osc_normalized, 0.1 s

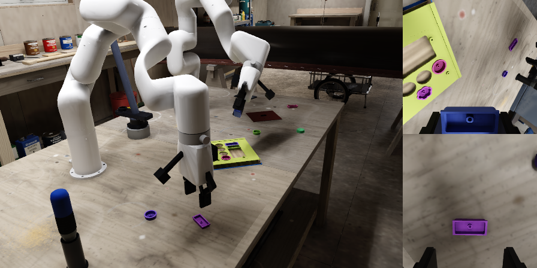R 561 -383 101, 0 1 -100, -91 42 0, 62. L 471 38 188, 1 -72 -70, 33 -65 68, 52. Camera 950 -951 555, -50 77 -39, 85 53 -4

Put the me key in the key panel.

[0.000, 0.000, 0.000, 0.000, 0.000, 0.000, -0.39, -0.006, -0.006, -0.044, 0.066, 0.124, 0.137, 0.02]
